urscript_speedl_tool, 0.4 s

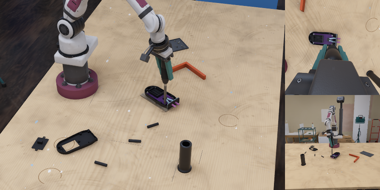R 79 1000 1446, 19 97 17, 68 0 -73, 32. Camera 1160, -1 60 80, 100 1 0

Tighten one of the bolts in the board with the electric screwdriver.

speedl(in_tool([-0.004, 0.001, 0.005, 0.00, 0.00, 0.00]), a=5)
rq_move(253)
